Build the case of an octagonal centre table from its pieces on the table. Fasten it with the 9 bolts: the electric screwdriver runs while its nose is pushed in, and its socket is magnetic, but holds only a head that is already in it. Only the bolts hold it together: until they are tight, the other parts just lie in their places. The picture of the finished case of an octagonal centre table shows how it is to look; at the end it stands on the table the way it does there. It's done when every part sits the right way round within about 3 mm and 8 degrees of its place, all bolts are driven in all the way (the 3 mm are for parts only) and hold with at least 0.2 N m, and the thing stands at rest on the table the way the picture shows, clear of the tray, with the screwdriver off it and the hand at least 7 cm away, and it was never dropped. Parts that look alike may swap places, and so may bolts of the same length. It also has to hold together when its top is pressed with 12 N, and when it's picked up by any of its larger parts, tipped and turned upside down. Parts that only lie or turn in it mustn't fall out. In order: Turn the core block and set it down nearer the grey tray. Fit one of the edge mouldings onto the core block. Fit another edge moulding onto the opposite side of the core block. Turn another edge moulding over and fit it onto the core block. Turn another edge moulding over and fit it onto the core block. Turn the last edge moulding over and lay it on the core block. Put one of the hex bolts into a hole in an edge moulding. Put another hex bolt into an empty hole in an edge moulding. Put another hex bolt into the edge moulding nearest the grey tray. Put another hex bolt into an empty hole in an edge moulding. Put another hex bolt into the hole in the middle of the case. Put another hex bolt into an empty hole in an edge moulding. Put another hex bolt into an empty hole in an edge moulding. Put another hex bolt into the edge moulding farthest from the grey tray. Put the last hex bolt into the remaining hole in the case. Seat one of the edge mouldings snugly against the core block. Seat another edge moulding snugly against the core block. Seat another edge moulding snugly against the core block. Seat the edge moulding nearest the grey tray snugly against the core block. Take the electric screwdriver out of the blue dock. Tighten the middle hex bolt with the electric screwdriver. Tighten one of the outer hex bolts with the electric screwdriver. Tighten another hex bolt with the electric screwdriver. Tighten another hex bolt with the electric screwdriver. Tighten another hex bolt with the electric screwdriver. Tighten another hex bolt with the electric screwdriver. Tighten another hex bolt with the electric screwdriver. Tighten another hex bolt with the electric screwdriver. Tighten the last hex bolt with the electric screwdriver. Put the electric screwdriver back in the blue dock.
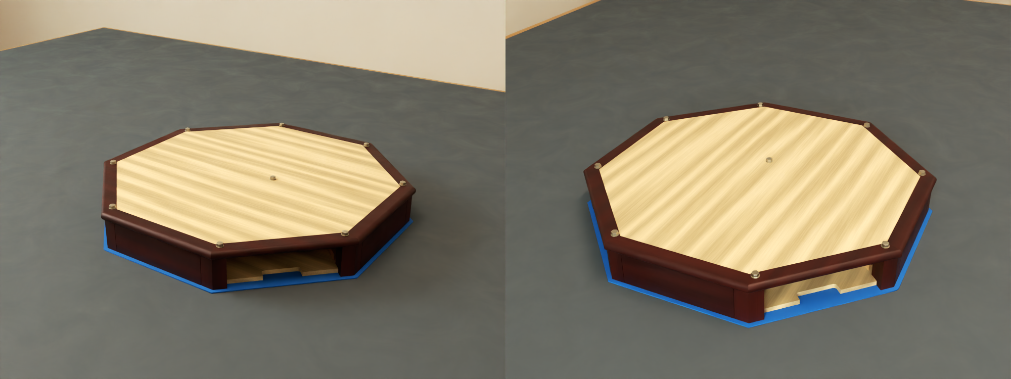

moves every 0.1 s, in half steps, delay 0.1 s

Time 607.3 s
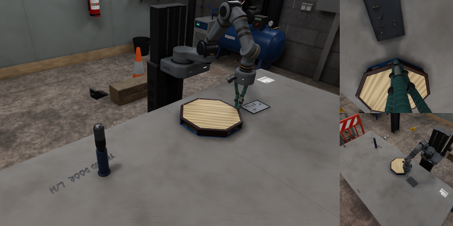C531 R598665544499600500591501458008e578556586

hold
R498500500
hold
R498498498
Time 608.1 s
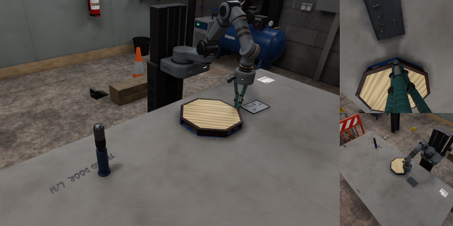C531 R597665544499600500591501458008e577556586

R498496498
R498496498
R498498498
hold
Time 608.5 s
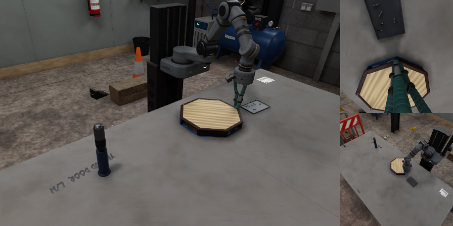C531 R596664543499600500591501458008e577555586

hold
R500500500
hold
hold
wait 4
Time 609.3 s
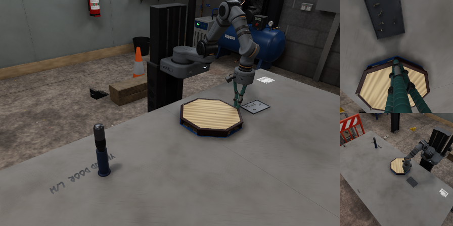C531 R596664543499600500591501458008e577555586

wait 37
R500494500
R502480502
R511470507500498500500
R534474526500492500500
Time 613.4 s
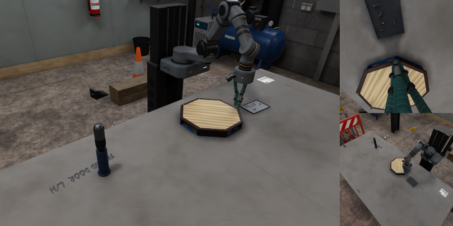C531 R596662543499600500591501458008e576555587

R557484542500486500500
R574496555500484500500
R585502560500480500505
R587504560500478500500
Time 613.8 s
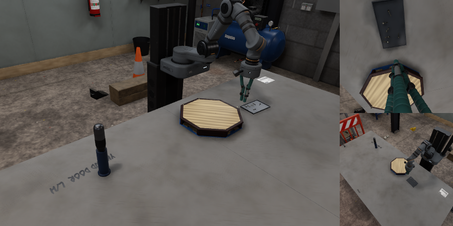C531 R607659551499600500594501466008e581553594

R587506560500480500500
R587506562502480500500
R583506560502480498500
R570514553500482498500
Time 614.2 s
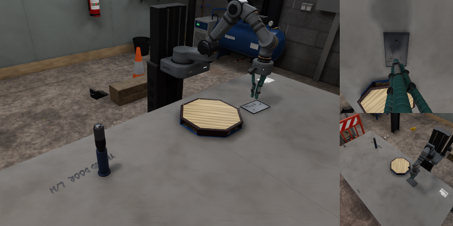C531 R626660565499600500598501482013e591555600

R557522540500486498500
R536534525500490498503
R519540513500496498503
R506540506500498498503
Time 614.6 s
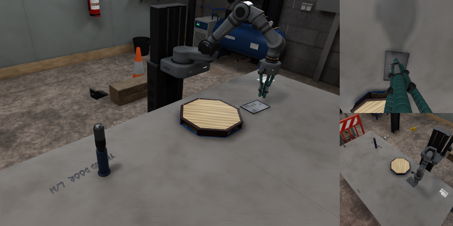C531 R639665574499600500600501493013e600559604

R502534502500500500495
R500520500
R500504500500500498500
hold
